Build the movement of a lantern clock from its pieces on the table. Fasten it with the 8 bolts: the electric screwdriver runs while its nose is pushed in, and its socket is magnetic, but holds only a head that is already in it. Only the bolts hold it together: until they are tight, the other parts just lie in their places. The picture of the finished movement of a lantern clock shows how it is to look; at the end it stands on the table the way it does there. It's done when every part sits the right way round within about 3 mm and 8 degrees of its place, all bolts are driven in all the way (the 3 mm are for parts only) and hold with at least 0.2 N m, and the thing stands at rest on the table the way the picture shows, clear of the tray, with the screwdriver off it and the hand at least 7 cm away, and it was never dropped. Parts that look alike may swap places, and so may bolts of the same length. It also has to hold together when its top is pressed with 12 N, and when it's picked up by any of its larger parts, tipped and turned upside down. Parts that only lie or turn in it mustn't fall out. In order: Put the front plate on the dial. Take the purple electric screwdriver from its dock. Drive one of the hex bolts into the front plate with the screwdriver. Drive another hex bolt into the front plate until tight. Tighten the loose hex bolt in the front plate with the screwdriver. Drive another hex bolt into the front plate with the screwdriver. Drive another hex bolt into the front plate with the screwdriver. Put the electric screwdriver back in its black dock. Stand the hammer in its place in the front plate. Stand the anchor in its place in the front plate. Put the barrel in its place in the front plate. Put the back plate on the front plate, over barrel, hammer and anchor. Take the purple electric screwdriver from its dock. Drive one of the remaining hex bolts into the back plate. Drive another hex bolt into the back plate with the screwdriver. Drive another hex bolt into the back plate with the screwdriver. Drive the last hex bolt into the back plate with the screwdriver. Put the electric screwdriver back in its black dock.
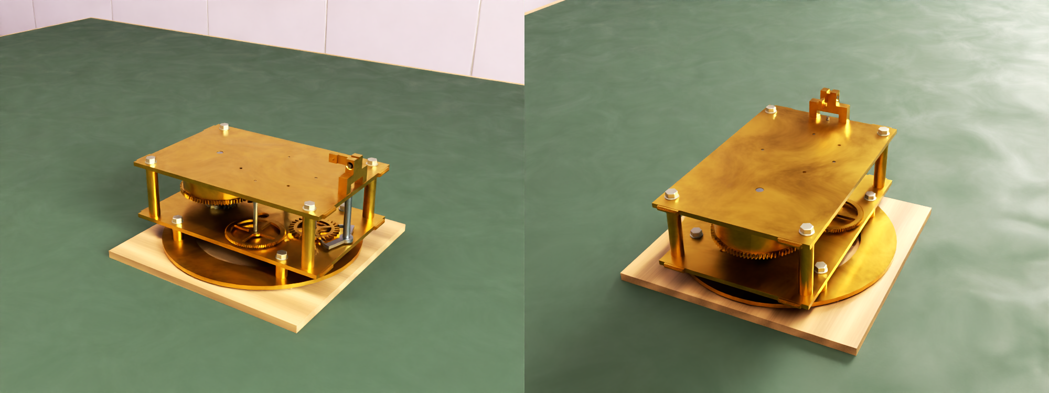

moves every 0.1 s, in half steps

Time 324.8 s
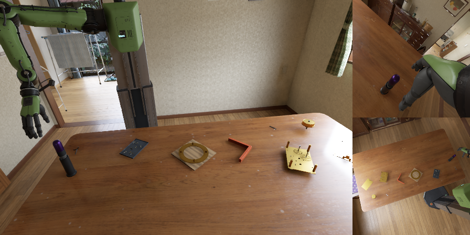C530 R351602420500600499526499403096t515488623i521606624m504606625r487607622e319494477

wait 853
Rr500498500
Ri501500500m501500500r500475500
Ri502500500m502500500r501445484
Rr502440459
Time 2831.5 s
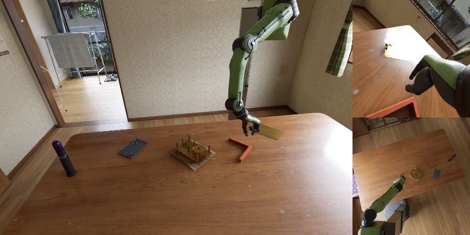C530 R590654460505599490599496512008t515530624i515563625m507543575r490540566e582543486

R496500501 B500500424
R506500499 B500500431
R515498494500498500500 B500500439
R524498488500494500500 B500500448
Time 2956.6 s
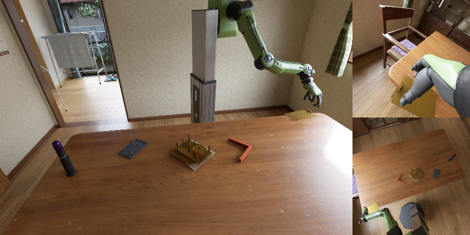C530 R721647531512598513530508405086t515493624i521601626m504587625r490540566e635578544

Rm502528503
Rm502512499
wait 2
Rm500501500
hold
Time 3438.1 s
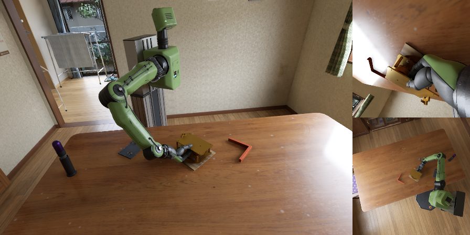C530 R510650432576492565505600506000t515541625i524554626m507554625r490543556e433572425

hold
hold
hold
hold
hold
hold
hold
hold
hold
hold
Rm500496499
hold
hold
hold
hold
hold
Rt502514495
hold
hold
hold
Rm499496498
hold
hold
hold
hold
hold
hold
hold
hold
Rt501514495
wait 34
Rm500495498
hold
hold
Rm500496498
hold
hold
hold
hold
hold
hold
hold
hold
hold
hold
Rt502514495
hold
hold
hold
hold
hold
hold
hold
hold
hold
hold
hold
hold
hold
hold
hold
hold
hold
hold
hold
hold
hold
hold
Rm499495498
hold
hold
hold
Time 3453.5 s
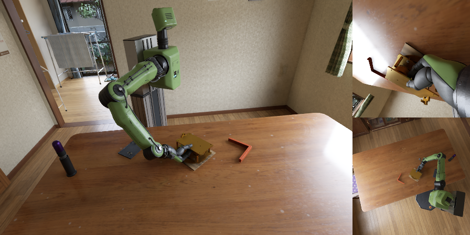C530 R510650432576492565505600506000t515540625i524553625m506554625r490543556e433572425

Ri497490496
hold
hold
R500500500
R500502500
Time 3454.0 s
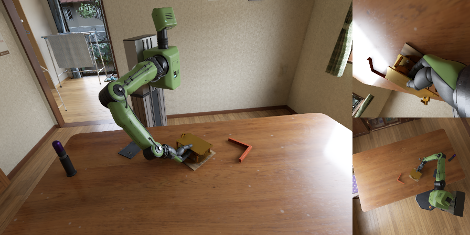C530 R510650432576492565505600506000t515541625i523554626m506554625r490543556e433572425

R500504500
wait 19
Rt501514495
hold
hold
hold
hold
Ri499490496
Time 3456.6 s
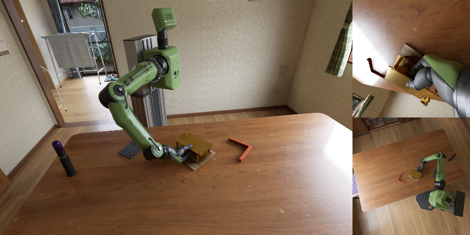C530 R510651432576493565505600505000t515541625i523554626m506554625r490543556e433572425

hold
hold
Ri497490496
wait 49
Ri498491496
Rt500514495
hold
hold
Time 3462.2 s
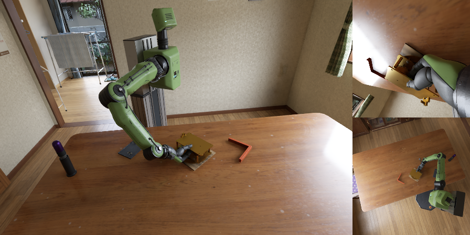C530 R510650432576492565505600506000t515541625i523554625m506554625r490543556e433572425

Rt501514495
hold
hold
hold
hold
hold
hold
hold
hold
hold
hold
hold
hold
hold
hold
hold
hold
R500498500
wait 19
Rm500495497
hold
hold
hold
hold
hold
hold
hold
hold
Ri498491497
hold
hold
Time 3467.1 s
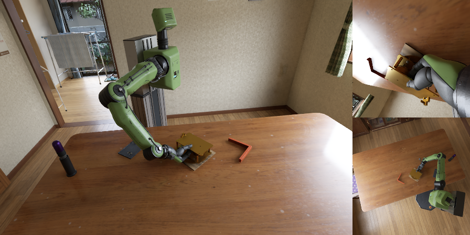C530 R510650432576492565505600506000t515541625i523554626m507554625r490543556e433572425

hold
Rm499495498
hold
hold
Ri498490496
hold
hold
hold
hold
hold
hold
hold
hold
hold
hold
hold
hold
hold
hold
Rt502514495
hold
hold
Rt501514495
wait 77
Ri498489496
hold
hold
Rt500514495
hold
hold
hold
hold
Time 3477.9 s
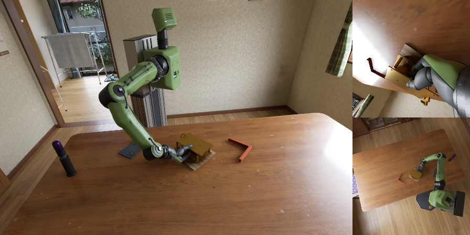C530 R510650432576492565505600506000t515541625i524553626m506554625r490543556e433572425

Rt501514495
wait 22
R500498502
hold
hold
hold
hold
hold
hold
hold
hold
hold
hold
hold
hold
Ri497489495
hold
hold
Ri497490496
hold
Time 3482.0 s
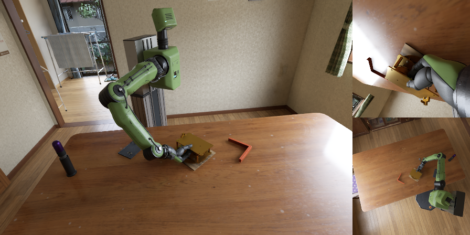C530 R510650432576492565505600506000t515541625i524553626m506554625r490543556e433572425

hold
hold
hold
hold
hold
hold
hold
hold
hold
hold
hold
hold
hold
hold
hold
hold
hold
hold
hold
hold
Rm500496498
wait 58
Ri498490496
hold
hold
hold
hold
hold
hold
hold
hold
hold
hold
hold
hold
hold
hold
hold
hold
hold
hold
hold
hold
hold
hold
hold
hold
hold
hold
hold
hold
hold
hold
hold
hold
hold
hold
hold
hold
hold
hold
hold
hold
hold
Ri499491496
hold
hold
R500498500
hold
hold
Rm499495498
hold
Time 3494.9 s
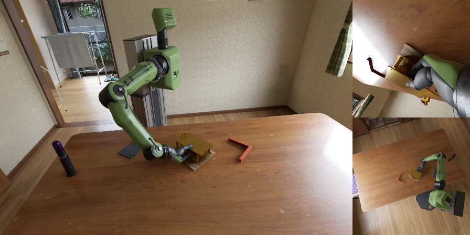C530 R510650432576492565505600506000t515541625i524554625m506554625r490543556e433572425

hold
hold
hold
Ri497490496
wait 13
R500500502
hold
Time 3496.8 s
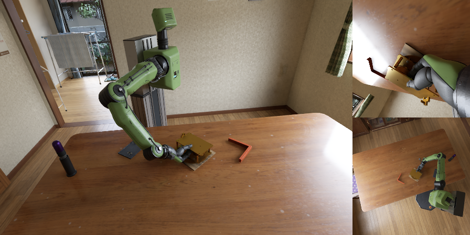C530 R510650432576492565505600506000t515541625i523554625m506554625r490543556e433572425

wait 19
Rm500494497
hold
hold
hold
hold
hold
hold
hold
hold
hold
hold
hold
hold
hold
hold
hold
hold
Ri499491497
hold
hold
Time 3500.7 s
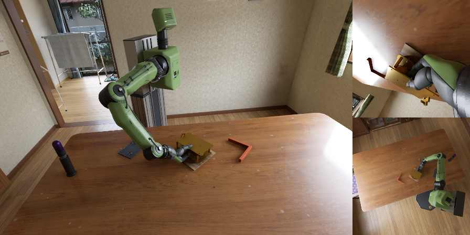C530 R510650432576492565505600506000t515541625i524554626m506554625r490543556e433572425

hold
hold
hold
hold
Ri497490496
hold
hold
hold
hold
hold
hold
hold
hold
hold
Rm500495497
hold
hold
Rm500495498
R500500500
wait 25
Ri498491496
hold
hold
hold
hold
Rt502514495
hold
hold
hold
hold
hold
hold
Ri498491497
R500498500
hold
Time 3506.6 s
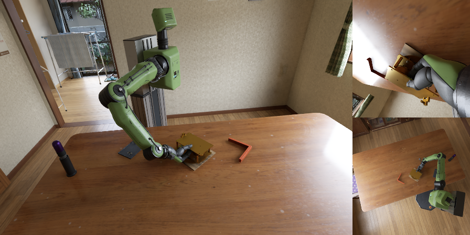C530 R510650432576492565505600506000t515541625i523554626m507554625r490543556e433572425

R500496500
hold
hold
Rm499494497
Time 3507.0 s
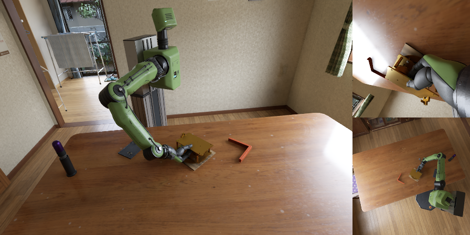C530 R510650432576492565506600506000t515541625i523554626m507554625r490543556e433572425

hold
hold
hold
hold
hold
Rt501513495
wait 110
Rt502513496
hold
hold
hold
hold
hold
hold
hold
hold
hold
hold
hold
hold
Rt501513495
hold
hold
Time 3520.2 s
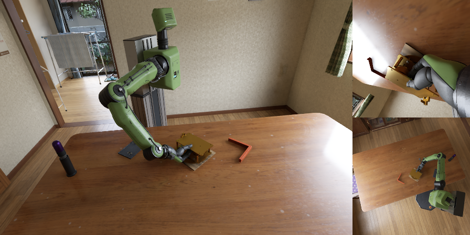C530 R510650432576492565506600506000t515541625i523554626m507554625r490543556e433572425

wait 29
R500500502
R500502502
hold
hold
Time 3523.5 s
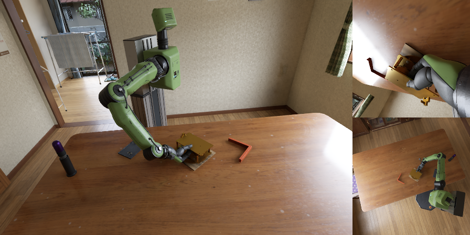C530 R510650432576492565505600505000t515541625i523554626m507554625r490543556e433572425

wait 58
Rm499495498
hold
hold
hold
hold
hold
hold
hold
hold
hold
hold
hold
hold
hold
hold
hold
hold
hold
hold
Rt500513495
hold
hold
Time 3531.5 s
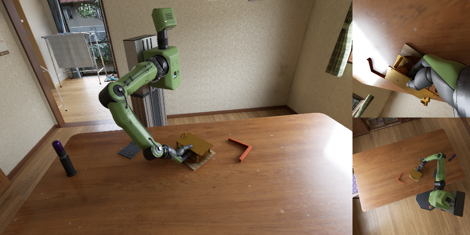C530 R510650432576492565505600505000t515541625i523554626m506554625r490543556e433572425

hold
hold
hold
hold
hold
hold
hold
hold
hold
hold
hold
hold
hold
hold
hold
hold
hold
hold
hold
hold
hold
hold
hold
Rt501513495
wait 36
Rm500495497
Ri498491496
hold
R500500500
hold
hold
hold
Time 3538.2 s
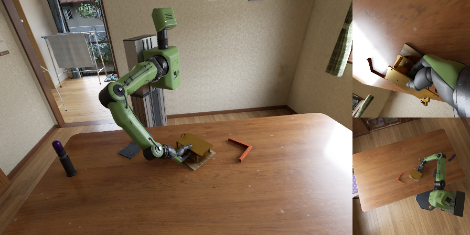C530 R510651432576493565505600505000t515540624i523554625m506554625r490543556e433572425

hold
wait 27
Ri499491497
hold
hold
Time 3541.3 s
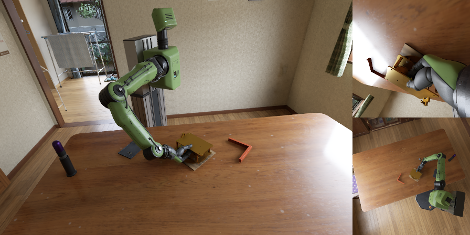C530 R510651432576493565505600505000t515540624i524553626m506554625r490543556e433572425

hold
hold
hold
hold
Rt501514495
hold
hold
hold
hold
hold
hold
Ri497491496
Rt502514495
hold
hold
hold
hold
hold
hold
hold
Rm500496498
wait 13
Rm499496498
hold
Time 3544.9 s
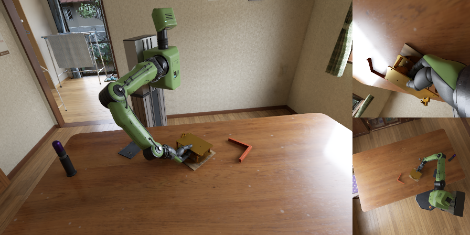C530 R510651432576493565505600505000t515540624i524553625m507554625r490543556e433572425

hold
hold
hold
hold
Rt501514495
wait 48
Ri498490496
hold
hold
hold
hold
hold
hold
hold
hold
hold
hold
hold
hold
hold
hold
hold
hold
hold
Rm500497499
hold
hold
Rm500496498
hold
hold
hold
hold
hold
hold
hold
hold
hold
hold
hold
Rt502514495
R500496502
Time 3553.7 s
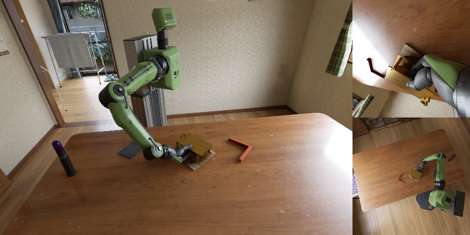C530 R510651432576492565505600506000t515540624i524553625m507554625r490543556e433572425

R500488502e500490500
R500482500
R500484500
hold
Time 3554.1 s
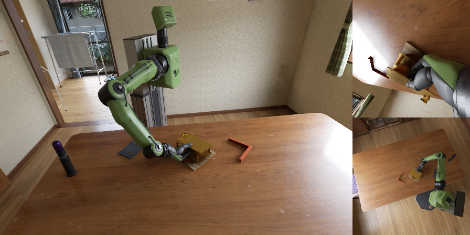C530 R510648432576492565505600506000t515540625i524553625m507554625r490543556e433570425

R500498500
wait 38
Rt502514495
hold
hold
hold
hold
hold
Rm499495498
hold
hold
hold
hold
hold
hold
hold
hold
hold
hold
hold
hold
hold
hold
hold
Ri497489495
hold
hold
Ri497490496
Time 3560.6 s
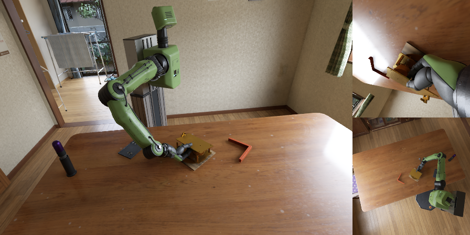C530 R510648432576492565505600506000t515540625i524553625m506554625r490543556e433570425

hold
hold
hold
hold
hold
hold
hold
hold
Rm500495497
hold
hold
hold
hold
hold
hold
hold
hold
hold
hold
hold
hold
hold
hold
hold
hold
hold
hold
hold
hold
hold
hold
hold
Rm500495498
hold
hold
Rm499495498
hold
hold
hold
hold
hold
hold
hold
hold
hold
hold
hold
hold
hold
hold
hold
hold
hold
hold
hold
hold
hold
hold
hold
Ri498490496
hold
hold
Rt501514495
hold
hold
hold
hold
hold
Rt502514495
hold
hold
hold
hold
hold
hold
hold
hold
hold
hold
hold
hold
hold
hold
hold
hold
hold
hold
hold
hold
hold
hold
hold
hold
hold
hold
hold
hold
hold
hold
hold
hold
Rt502515495
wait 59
Rt503515494
hold
hold
Rt502515495
hold
hold
hold
hold
hold
hold
hold
hold
hold
R498500500
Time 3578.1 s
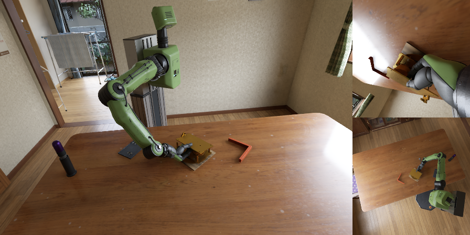C530 R510648432576492565505600506000t515541625i524554625m506555625r490543556e433570425

R496500501
R496500499
R496500499
hold
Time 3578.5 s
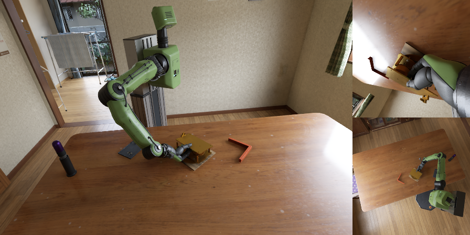C530 R510649432576492565505600506000t515541625i524554626m507555625r490543556e433570425

Rm499494497
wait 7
R498496500
R498494500
hold
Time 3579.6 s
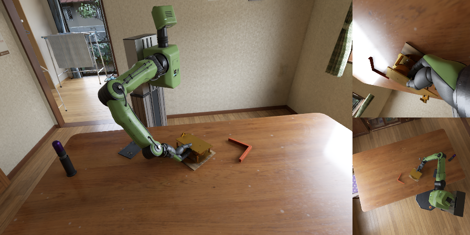C530 R510648432576492565505600506000t515541625i524554626m506555625r490543556e433570425

hold
hold
hold
hold
hold
hold
hold
hold
hold
hold
hold
hold
Rt501515494
hold
hold
hold
hold
hold
hold
hold
hold
hold
hold
hold
hold
hold
hold
hold
Rm500493497
hold
hold
Rm500494497
hold
hold
hold
hold
hold
hold
hold
hold
Rt502514495
hold
hold
hold
hold
hold
hold
hold
hold
hold
hold
Ri497490496
hold
hold
hold
hold
Ri498491497
hold
hold
hold
hold
hold
hold
Rm499493497
hold
hold
hold
hold
hold
hold
hold
Rm499493496
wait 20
Rt501514495
hold
hold
hold
Ri499491497
hold
hold
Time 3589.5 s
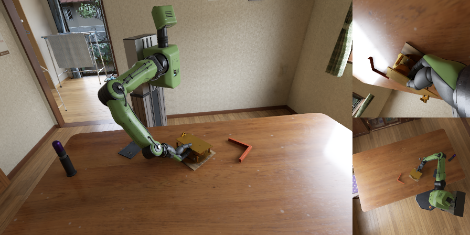C530 R510648432576492565505600506000t515541625i524554626m507555625r490543556e433570425

Ri498491496
hold
Rt502514495
hold
hold
hold
hold
hold
hold
hold
hold
hold
hold
hold
hold
hold
hold
hold
hold
hold
hold
hold
hold
hold
hold
hold
hold
hold
hold
hold
hold
hold
hold
hold
hold
hold
hold
hold
hold
hold
hold
hold
hold
hold
hold
hold
hold
hold
Ri499492497
hold
hold
hold
hold
hold
hold
Rm499493497
hold
hold
hold
hold
Rt502515495
hold
hold
Ri497491497
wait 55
Rt502514495
hold
hold
hold
hold
hold
R500496500
hold
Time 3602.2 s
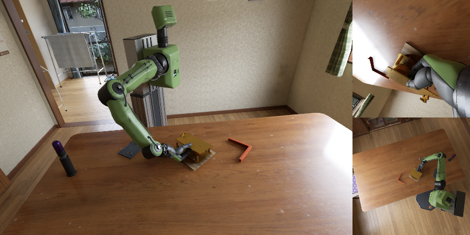C530 R510648432576492565505600506000t515541625i524555626m507555625r490543556e433569425

hold
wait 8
R498498499
R498500499
R495500497
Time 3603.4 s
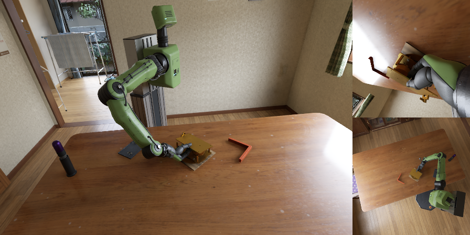C530 R510648432576492565505600506000t516541625i524555626m507555625r490543556e433569425

R493502496
hold
hold
hold
hold
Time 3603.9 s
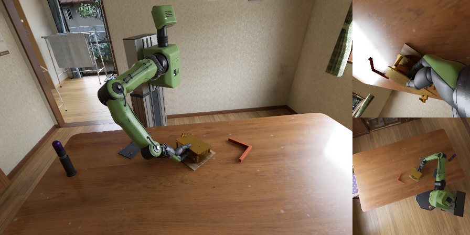C530 R509648431576492564505600506000t515541625i524555626m507555625r490543556e433569425

hold
hold
hold
hold
hold
hold
hold
R500498498
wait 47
Rt502513495
hold
hold
